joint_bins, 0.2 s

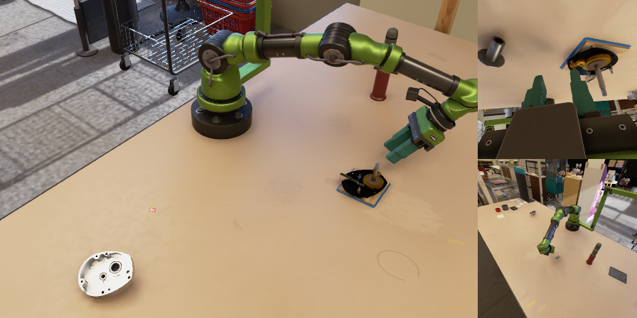R joints -11 67 21 44 -80 140 -61, 453 113 63, -51 -35 -78, 55 -83 1, 36. Camera 749 -820 841, -48 57 -66, 77 64 0

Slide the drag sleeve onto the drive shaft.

153 109 161 166 169 65 221 135
